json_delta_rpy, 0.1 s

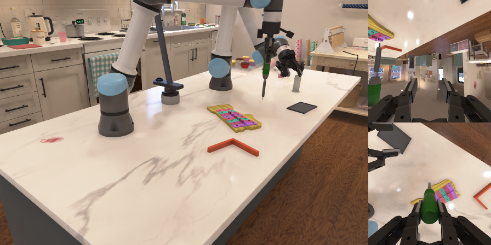R 476 107 287, 1 0 -100, 46 -89 0, 29. L 550 263 201, 59 -71 -38, 77 64 -2, 49. Camera 979 -1115 516, -57 72 -39, 78 62 1

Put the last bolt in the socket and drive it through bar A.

{"right": {"position": {"x": -18.8, "y": -10.9, "z": -3.9}, "grip": 0.00}, "left": {"position": {"x": 1.7, "y": 7.0, "z": 12.2}, "rotation": {"roll": 0.9, "pitch": 0.0, "yaw": 1.2}, "grip": 0.66}}
